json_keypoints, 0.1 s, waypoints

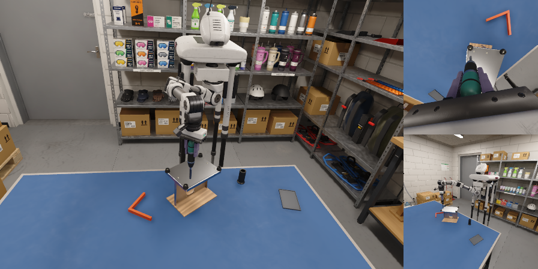R 818 -189 1132, 0 0 -100, -60 -80 0, 32. Base. Camera 1636 -299 1700, -85 16 -50, 14 99 7
{"arm": {"points": [818.7, -189.5, 1251.8, 833.8, -168.4, 1131.8, 802.7, -209.8, 1131.8]}, "base": [0.0, 0.0, 0.000]}

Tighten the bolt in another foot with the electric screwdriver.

{"arm": {"points": [827.8, -202.6, 1249.8, 835.7, -195.1, 1129.8, 820.9, -210.5, 1129.8]}, "base": [0.0, -0.4, 0.000]}
